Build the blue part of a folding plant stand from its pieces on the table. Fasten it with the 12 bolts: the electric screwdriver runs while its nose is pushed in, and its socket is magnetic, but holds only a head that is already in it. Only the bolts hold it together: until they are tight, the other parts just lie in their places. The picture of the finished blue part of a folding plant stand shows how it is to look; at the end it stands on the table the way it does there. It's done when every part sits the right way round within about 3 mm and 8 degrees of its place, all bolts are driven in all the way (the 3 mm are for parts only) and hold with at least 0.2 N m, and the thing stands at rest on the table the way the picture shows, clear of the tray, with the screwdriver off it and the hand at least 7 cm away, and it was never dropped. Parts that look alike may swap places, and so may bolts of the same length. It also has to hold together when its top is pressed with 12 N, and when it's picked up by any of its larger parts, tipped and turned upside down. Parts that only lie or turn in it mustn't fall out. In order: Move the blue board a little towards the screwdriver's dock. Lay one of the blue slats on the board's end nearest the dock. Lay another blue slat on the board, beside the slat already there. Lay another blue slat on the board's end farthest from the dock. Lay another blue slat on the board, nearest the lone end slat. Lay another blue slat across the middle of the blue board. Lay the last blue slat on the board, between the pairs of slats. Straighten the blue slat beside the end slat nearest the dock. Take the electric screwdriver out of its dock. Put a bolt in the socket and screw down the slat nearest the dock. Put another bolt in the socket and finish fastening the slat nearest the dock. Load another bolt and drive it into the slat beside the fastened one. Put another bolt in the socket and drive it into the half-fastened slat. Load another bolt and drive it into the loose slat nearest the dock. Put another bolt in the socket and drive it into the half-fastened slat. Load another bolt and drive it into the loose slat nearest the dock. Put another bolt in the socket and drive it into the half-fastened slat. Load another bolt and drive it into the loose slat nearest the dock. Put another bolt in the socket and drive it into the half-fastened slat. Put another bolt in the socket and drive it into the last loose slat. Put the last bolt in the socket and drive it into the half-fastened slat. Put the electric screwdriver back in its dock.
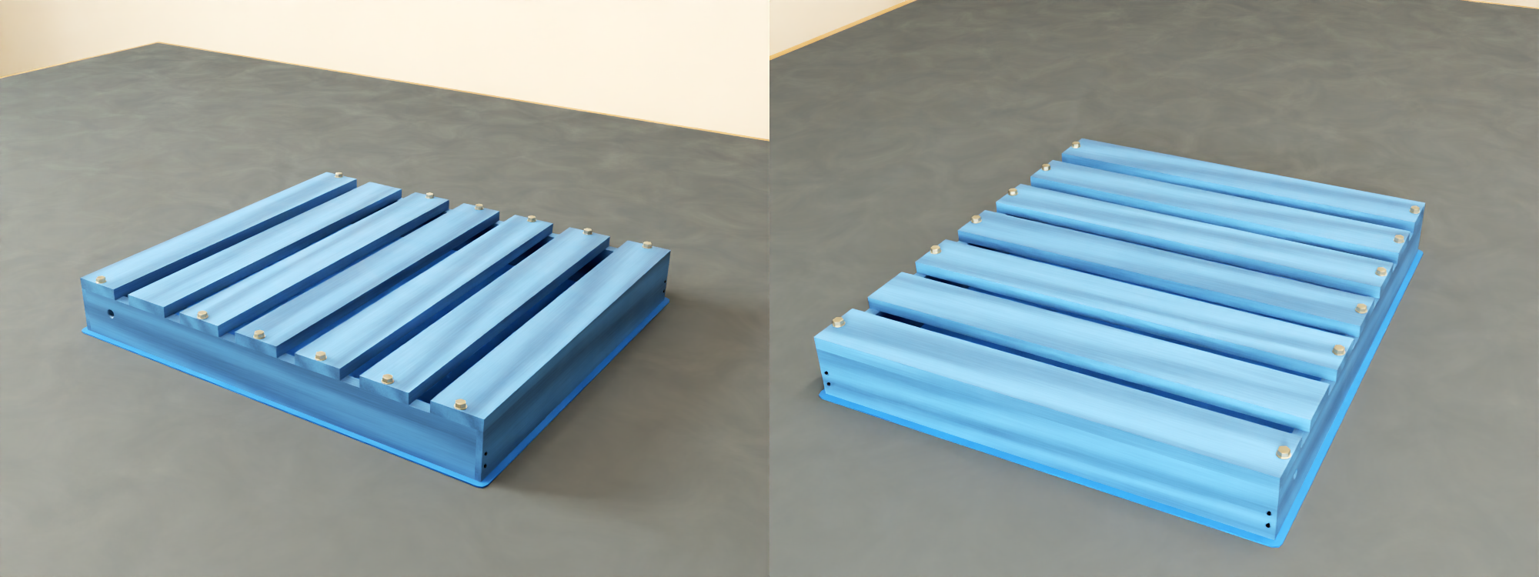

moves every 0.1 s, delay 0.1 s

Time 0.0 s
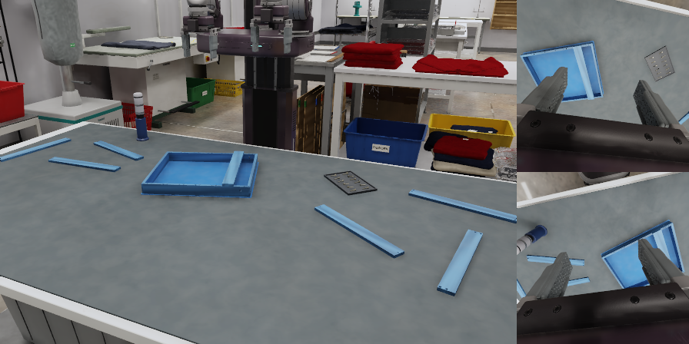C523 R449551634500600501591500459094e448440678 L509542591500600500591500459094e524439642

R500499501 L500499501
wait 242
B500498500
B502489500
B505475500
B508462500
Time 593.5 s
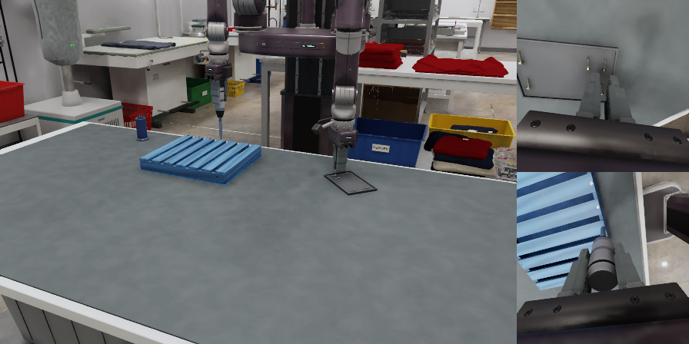C523 R465588621499600501548500588033e471462631 L561627560500600500475500597012e562500563

hold
hold
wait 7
R500497501
R500495502
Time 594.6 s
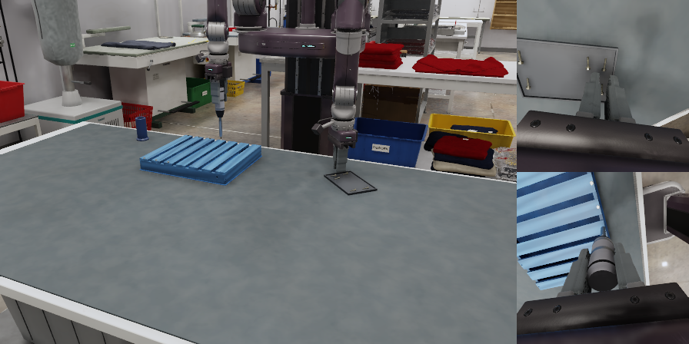C523 R465588621499600501548500588033e470461631 L561627560500600501475500597012e562500563

R500498501
R500502501
R500501501
R501498501
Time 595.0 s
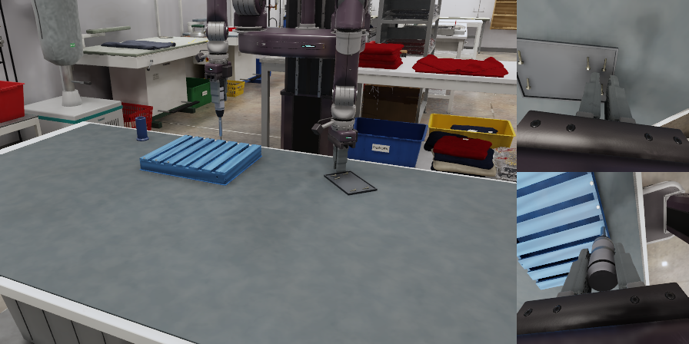C523 R465588621499600501548500588033e470462631 L561627560500600500475500597012e562500563

R501498500
R502498500
R502499500
R502499501
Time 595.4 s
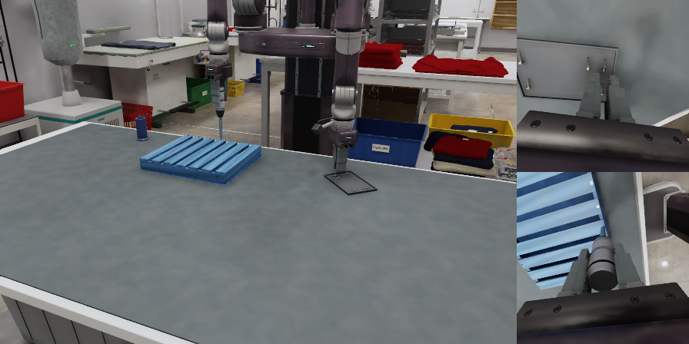C523 R466588621499600501548500588033e471461631 L561627560500600501475500597012e562500563

hold
R501499503
R500500503
R499499502
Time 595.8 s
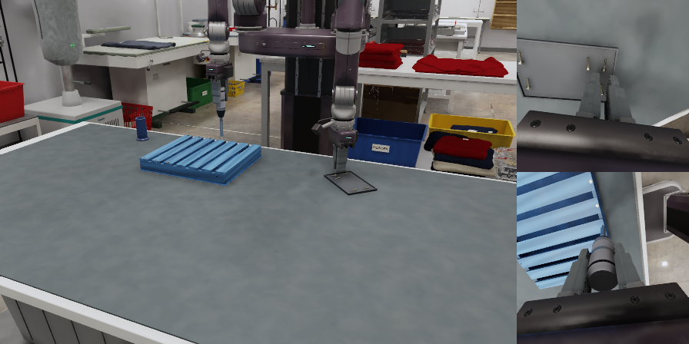C523 R466588621499600501548500588033e471462631 L561627560500600501475500597012e562500563

R498499501
R499499500
R500499500
R500499499
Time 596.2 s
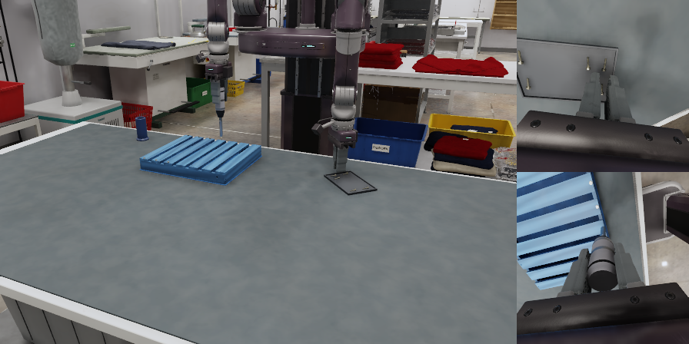C523 R466588621499600501548500588033e471462631 L561627560500600501475500597012e562500563

R500499499
hold
R500499501
R500500502
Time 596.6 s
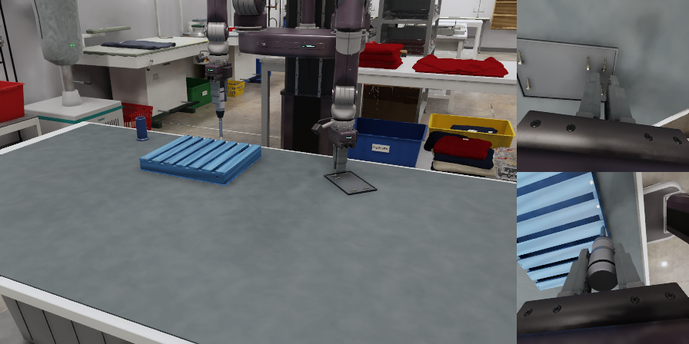C523 R466588621499600501548499588033e470462630 L561627560500600501475500597012e562500563

R501500502
hold
hold
hold
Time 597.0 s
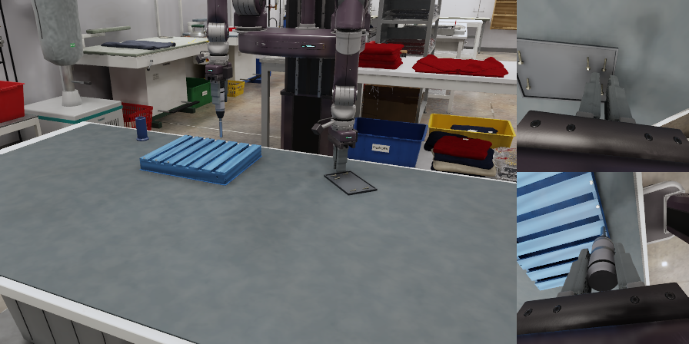C523 R466588621499600501548500588033e471462631 L561627560500600501475500597012e562500563

hold
hold
hold
hold
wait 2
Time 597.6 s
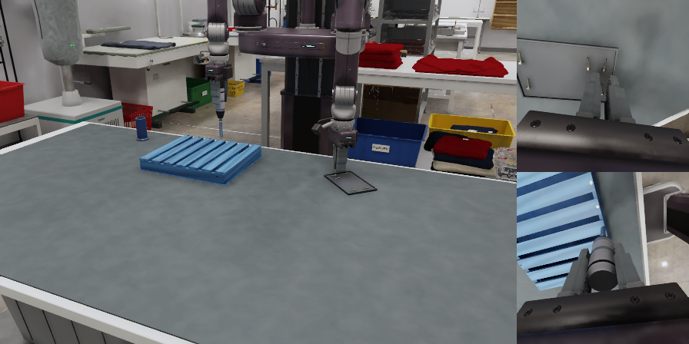C523 R466588621499600501548500588033e471462631 L561627560500600501475500597012e562500563

hold
hold
hold
hold
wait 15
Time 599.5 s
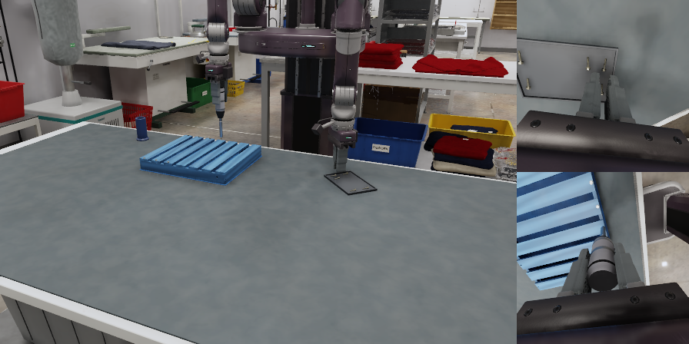C523 R466588621499600501548500588033e471462631 L561627560500600501475500597012e562500563

hold
hold
hold
hold
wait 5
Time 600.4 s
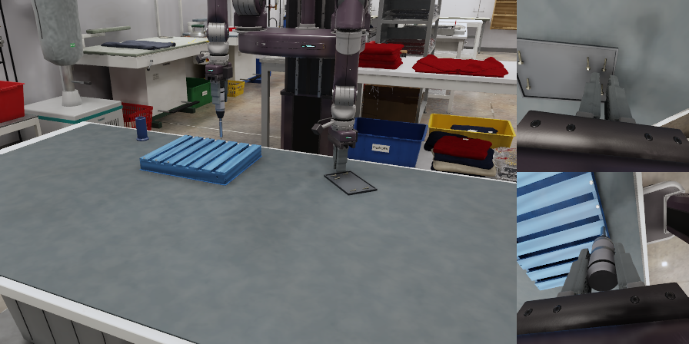C523 R466588621499600501548500588033e471462631 L561627560500600501475500597012e562500563

hold
R500499501 L500500500500500500495
R500500501 L498500500
R500501502 L495500500
R500503502 L491501498
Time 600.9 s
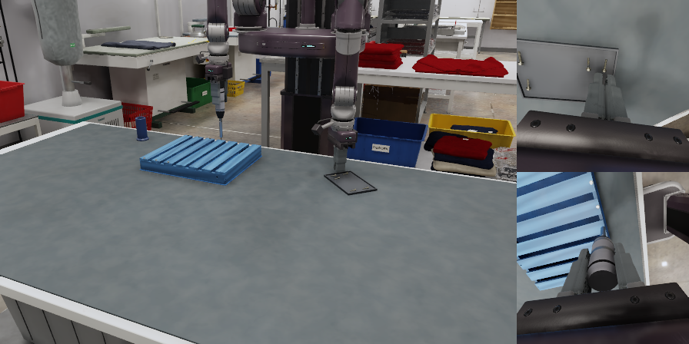C523 R466589621499600501548500588033e470463631 L561627560500600501475499597004e561500563

R500504502 L488502497
R500504502 L487502497500500501500
R500503501 L489503497
R500503501 L493504498
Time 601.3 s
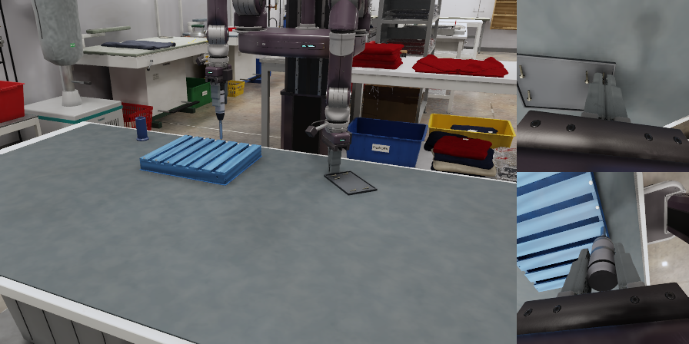C523 R466591621499600500548500588033e470464631 L555628558500600501475499597004e557502564

L496504500
R500502501 L499503500
L501502501
L503501501
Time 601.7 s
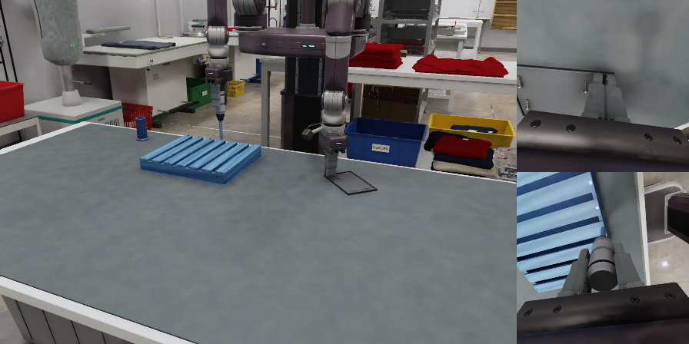C523 R466591621499600501548500588033e470465631 L554631558500600501475499597004e556504564

L504500502
L506499503
R500502501 L506499502
L505499502
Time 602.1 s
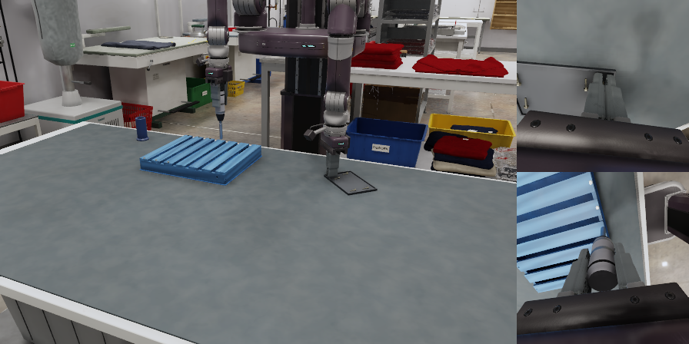C523 R466591621499600501548500588033e470465631 L556631558499600501475499597004e558504563

L504499502
hold
hold
R500502501 L499497500
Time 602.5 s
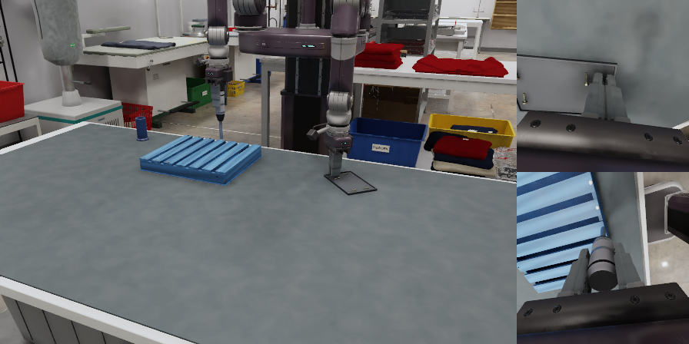C523 R466591621499600501548500588033e470465631 L557631559499600501475499597004e559504563

L499495500500500500507
L502495502
R500502501 L506495503
L510495504
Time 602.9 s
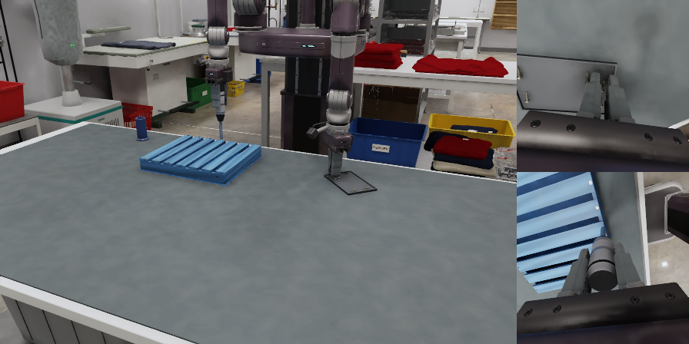C523 R466591621499600501548500588033e470465631 L558629559499600501475499597011e560502563

R500502501 L513496504
L511497503
L507498502
L503498501
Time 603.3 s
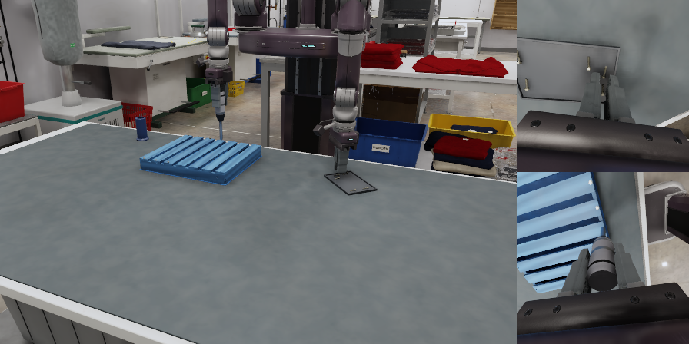C523 R466592621499600501548500588033e470465631 L563628560499600501475499597011e564501562

hold
hold
R500502501
hold
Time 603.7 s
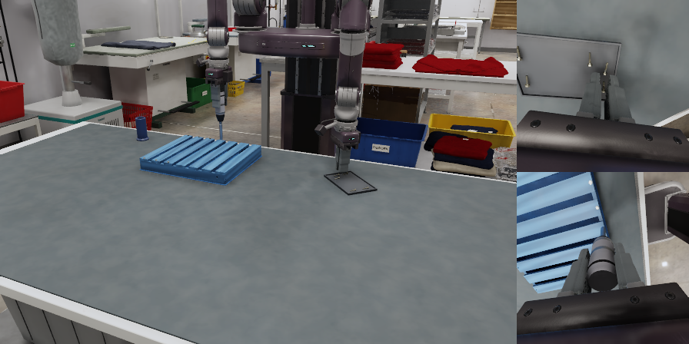C523 R466592621499600501548500588033e470466631 L563628560499600501475499597011e564501562

hold
hold
R500502502
hold
